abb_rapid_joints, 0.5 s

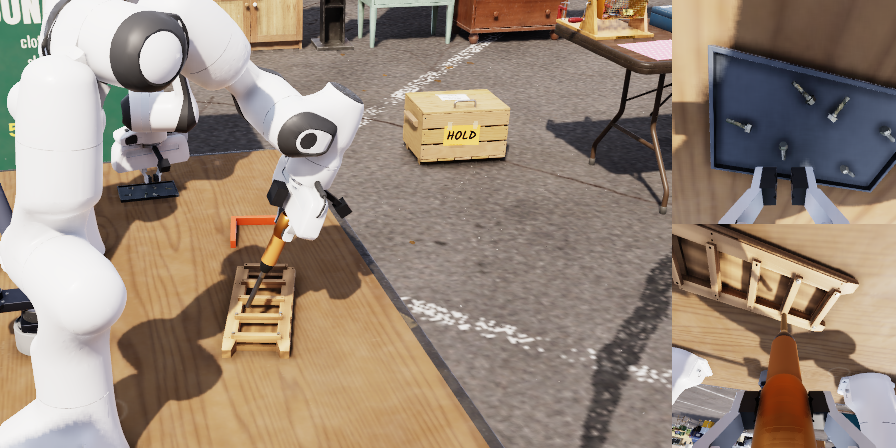R joints 22 6 9 127 18 64 19, 449 -68 223, -37 11 -92, 2 -99 -13, 34. L joints -34 19 -16 154 32 10 24, 272 686 31, 0 0 -100, -97 -26 0, 10. Camera 111 -1511 940, 26 86 -43, 96 -28 2
T_ROB_R: MoveAbsJ [22.5,6.0,9.0,126.6,17.5,63.9,18.8], vmax, fine, tool0;
T_ROB_R: g_MoveTo 34.5;
T_ROB_L: MoveAbsJ [-34.0,18.8,-15.6,154.1,32.2,9.7,24.3], vmax, fine, tool0;
T_ROB_L: g_MoveTo 10.0;

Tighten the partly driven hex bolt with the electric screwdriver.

T_ROB_R: MoveAbsJ [25.4,-3.8,11.7,137.5,3.4,47.2,31.8], vmax, fine, tool0;
T_ROB_R: g_MoveTo 0.0;
